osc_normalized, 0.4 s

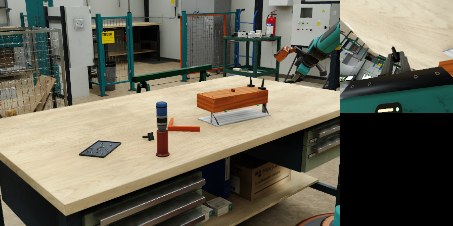R 650 -353 152, 70 -22 -68, -24 82 -52, 19. Camera -587 1229 505, 80 -54 -26, -57 -82 -2

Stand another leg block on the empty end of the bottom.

[0.086, 0.435, 0.184, -0.417, 0.113, 0.461, 0.99]
